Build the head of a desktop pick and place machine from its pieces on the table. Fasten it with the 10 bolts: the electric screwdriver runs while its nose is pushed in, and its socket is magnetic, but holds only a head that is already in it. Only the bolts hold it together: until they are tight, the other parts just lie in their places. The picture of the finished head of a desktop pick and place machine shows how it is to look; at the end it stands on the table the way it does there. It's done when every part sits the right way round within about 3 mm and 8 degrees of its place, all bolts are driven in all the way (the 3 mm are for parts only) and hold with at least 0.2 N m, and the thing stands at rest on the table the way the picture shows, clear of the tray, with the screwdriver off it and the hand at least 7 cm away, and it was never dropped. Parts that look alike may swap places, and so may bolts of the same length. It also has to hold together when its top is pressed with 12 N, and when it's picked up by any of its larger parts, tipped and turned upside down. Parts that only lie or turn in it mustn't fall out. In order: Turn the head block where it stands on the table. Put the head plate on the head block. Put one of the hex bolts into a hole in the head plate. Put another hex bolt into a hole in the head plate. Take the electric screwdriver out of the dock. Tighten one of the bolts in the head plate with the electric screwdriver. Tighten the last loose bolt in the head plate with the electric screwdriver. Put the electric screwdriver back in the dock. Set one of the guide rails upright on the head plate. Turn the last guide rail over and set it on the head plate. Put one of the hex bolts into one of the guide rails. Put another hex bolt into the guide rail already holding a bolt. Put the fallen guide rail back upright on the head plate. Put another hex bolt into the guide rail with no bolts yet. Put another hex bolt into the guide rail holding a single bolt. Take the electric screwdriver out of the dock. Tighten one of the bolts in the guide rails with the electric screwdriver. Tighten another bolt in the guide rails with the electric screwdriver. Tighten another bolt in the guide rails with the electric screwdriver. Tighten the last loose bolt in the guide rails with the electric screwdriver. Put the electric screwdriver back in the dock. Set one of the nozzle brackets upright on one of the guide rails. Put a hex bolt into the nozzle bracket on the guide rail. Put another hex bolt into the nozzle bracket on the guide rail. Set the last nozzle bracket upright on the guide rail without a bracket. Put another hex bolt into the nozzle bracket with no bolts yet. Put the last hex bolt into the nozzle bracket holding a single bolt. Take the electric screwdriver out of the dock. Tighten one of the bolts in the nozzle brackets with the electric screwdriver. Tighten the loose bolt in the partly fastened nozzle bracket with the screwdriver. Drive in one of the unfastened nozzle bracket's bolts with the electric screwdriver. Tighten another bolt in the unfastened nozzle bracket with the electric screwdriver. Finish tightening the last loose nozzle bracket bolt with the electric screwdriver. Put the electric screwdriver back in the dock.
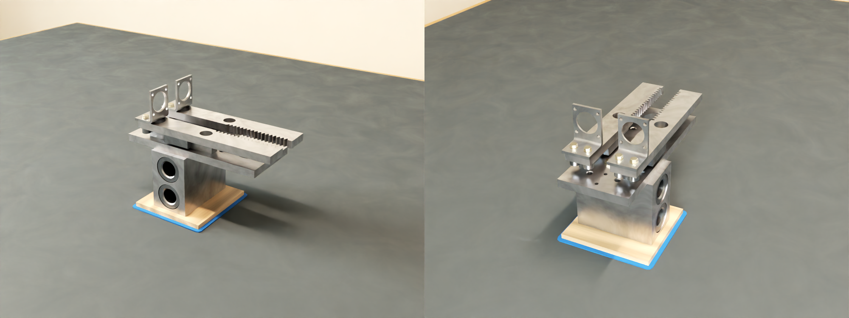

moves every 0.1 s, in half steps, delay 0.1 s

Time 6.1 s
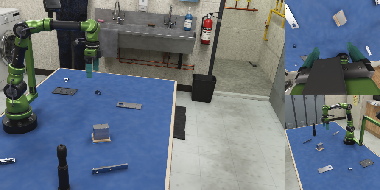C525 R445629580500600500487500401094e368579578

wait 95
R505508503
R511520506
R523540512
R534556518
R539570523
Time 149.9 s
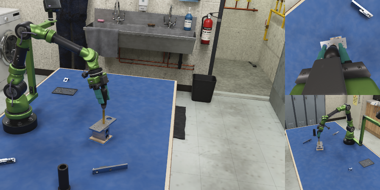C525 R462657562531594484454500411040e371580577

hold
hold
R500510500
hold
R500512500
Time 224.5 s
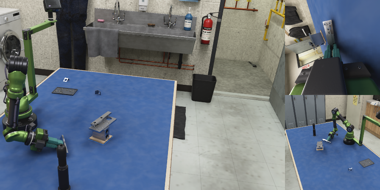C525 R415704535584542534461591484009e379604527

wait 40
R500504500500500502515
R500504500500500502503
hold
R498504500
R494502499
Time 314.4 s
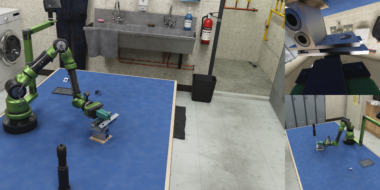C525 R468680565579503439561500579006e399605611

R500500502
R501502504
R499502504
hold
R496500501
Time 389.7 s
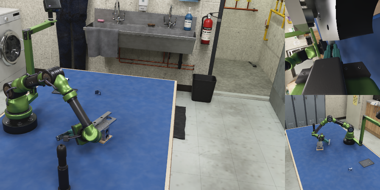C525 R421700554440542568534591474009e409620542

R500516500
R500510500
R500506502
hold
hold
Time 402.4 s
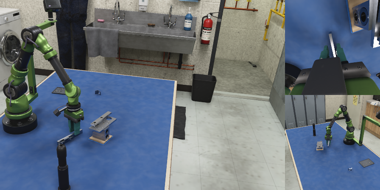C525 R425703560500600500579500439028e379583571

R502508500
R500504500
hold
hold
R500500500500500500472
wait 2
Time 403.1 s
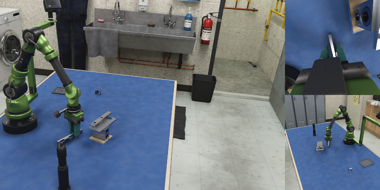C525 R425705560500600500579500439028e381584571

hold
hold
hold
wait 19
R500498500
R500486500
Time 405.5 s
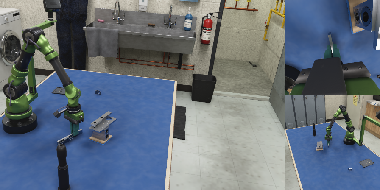C525 R425705560500600500579500439008e381584571

R500472500502502500500
R494462499509516502500
R487462498518532509500
R484476499527544513500
R482494502531550514500
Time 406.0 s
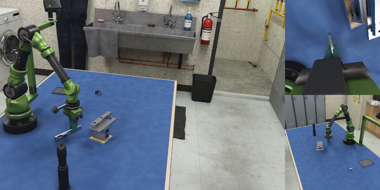C525 R423698560498600507571506430008e376582570

R480502502533554514500
R484502499533556514500e516510476
R489500496535556511500
R497498495534554507500
R504494489536554505500
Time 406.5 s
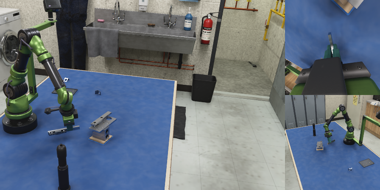C525 R419697559500590543522542412008e379585561

R509492484535556503500
R518490476535556499500
R523488473534556497500
R527488470534554495500
R529490470534552495500
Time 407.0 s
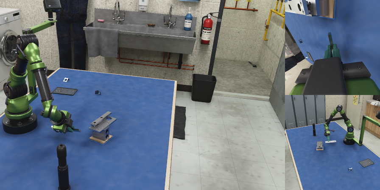C525 R423694554529572563479569431008e380589550

R522506475528542496500
R513526481518530498500
R506538491510516498500
R501540496
R500530498
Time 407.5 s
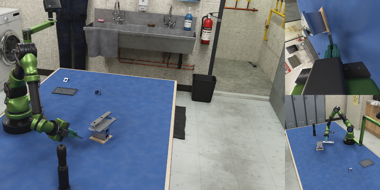C525 R427700549550558564464581454008e384596540

R500520500
R500512502
R500506502
hold
R498502500
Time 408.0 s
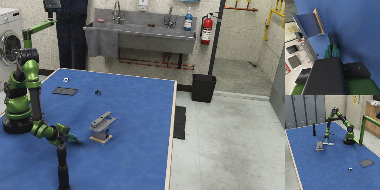C525 R427704549549559564464581454008e385598538

hold
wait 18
R500502502498500500514
R500502502498500500505
hold
hold
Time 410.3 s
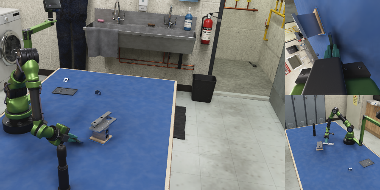C525 R427704549549559564464581454008e385598538

hold
R500502500
hold
R497500496
R495498495
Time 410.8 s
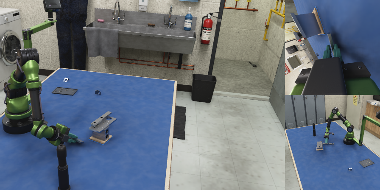C525 R427704549549559564464581453013e385598538

R493498493
R492498491
R494498489
R493498487
R491492486
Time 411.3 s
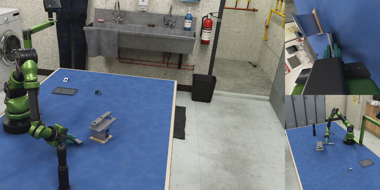C525 R425704546549559564464581453013e384598537

R485482487501498504500
R477466497499494515500
R470454514493490526500
R464460536486484542500
R461474549480480553520
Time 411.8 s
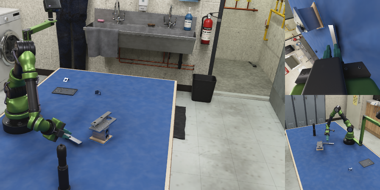C525 R419696547537568564456573448013e380592544

R464490544470484553500
R469504529461488547500
R480508514450492537500
R496506501442498524500
R515504495440502508500
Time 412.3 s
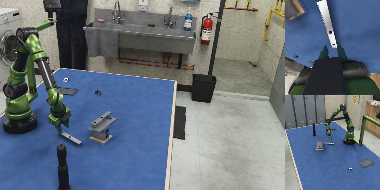C525 R412695555497593535440527424033e376583565

R530504496448502496500
R526518499463502491500
R516530499478502492500
R506524501
R502512502
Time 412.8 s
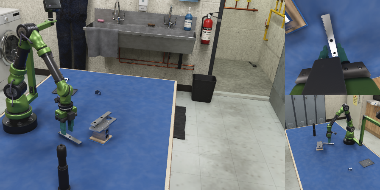C525 R417700554500600500439500421033e374581575

R500504502
hold
hold
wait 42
R500506500498500500500
R500514498498496500500
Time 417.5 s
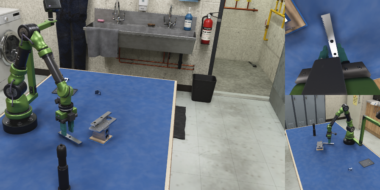C525 R417700554500600500439500421033e375581575

R500520498500496502500
R500522498
R500518498
R498512498
R500506500
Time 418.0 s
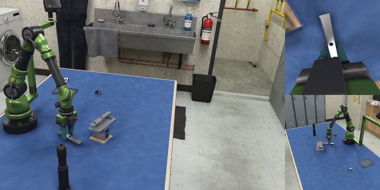C525 R417705554499600500441499420033e380583574

R500502500
hold
R500500500500498500467
hold
hold
hold
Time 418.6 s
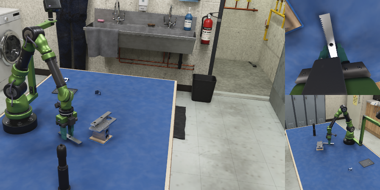C525 R417706554499600500441500419027e380583574

hold
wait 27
R500498500
R500486500
R502468502
R510446500500494500500
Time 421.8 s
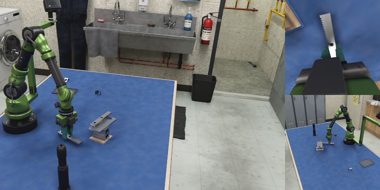C525 R417704554499600500441500419023e377582574

R518430500500484500500
R529420500500470500500
R539414502500460500500
R548420505500452500500
R553432508500444500500
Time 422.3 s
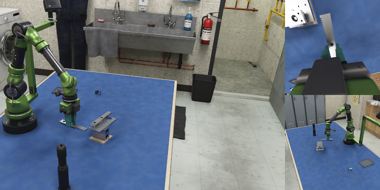C525 R425683554499600500463500407023e367579576

R555456507500438500500
R557476507500436500500
R555488509500436500500
R553492512500436500500
R554496516500436500500
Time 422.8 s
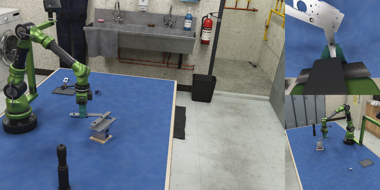C525 R439674557499600499521500402023e375581575

R553498518500436500500
R551500520500436498500
R549502523502436498500
R547504521502438500500
R540508518502444500500
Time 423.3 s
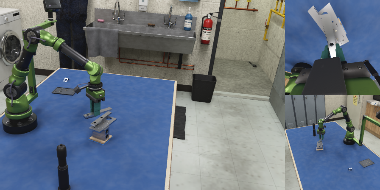C525 R452674561500600499569500428023e383584575

R529520514500460498500
R518528511500476498500
R509524506
R502514502500496500500
hold
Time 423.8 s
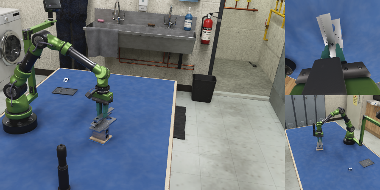C525 R459680565500600500589500454023e390588574

R500500500
hold
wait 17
R505500497
R513504493
R522510489
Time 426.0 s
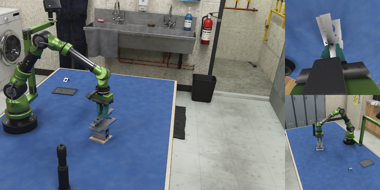C525 R460680564500600499589500454023e391589573

R528516486
R522518487
R509516492
R502512498
R500508500
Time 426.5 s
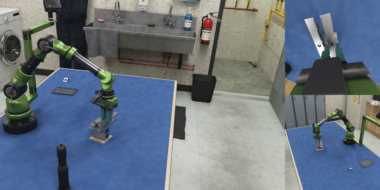C525 R465685562500600500589500454023e396593572

R500504502
R502502500
R500502500
hold
R498500502
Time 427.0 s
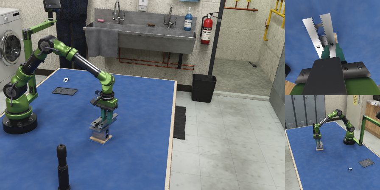C525 R465686562500600499589500454023e397593572

hold
R498500500
R498502500
R500504498
hold
R500504500
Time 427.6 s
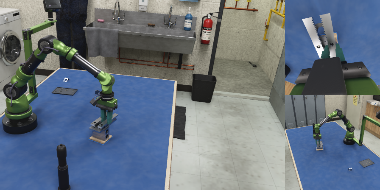C525 R465686562500600499589500454023e396593572

R500504500
hold
hold
hold
hold
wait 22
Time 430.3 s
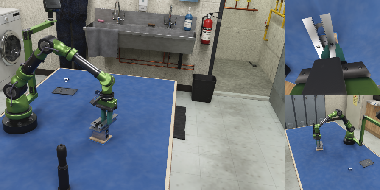C525 R465686562500600499589500454023e397593572

hold
hold
hold
hold
hold
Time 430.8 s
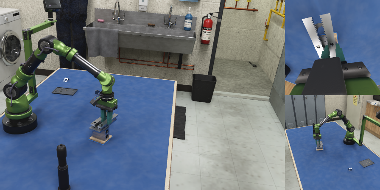C525 R465686562500600499589500454023e397593572

hold
hold
hold
hold
hold
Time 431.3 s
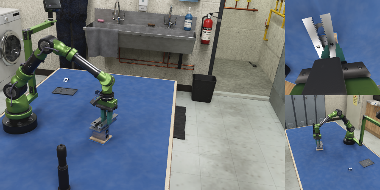C525 R465686562500600499589500454023e397593572

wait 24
R500502502
R500502502500500500515
R500502502500500500505
hold
hold
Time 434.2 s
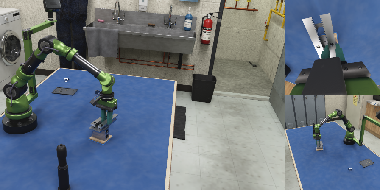C525 R465686562500600499589500454025e396593572

hold
hold
R502496498
R500486498
R500474502
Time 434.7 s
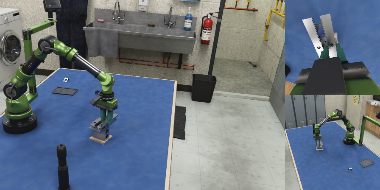C525 R465686562500600499589500454028e396593572

R502454510500494500500
R503446524500486500500
R503472556498472502500
R505502585496456503494
R503518597495450503500e512506538
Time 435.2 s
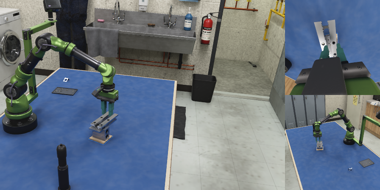C525 R466677571499600499595500469028e394591576

R499522596495450503500
R495522597496450503500
R491520598498450502500
R488520600498450502500
R484522601496450501500
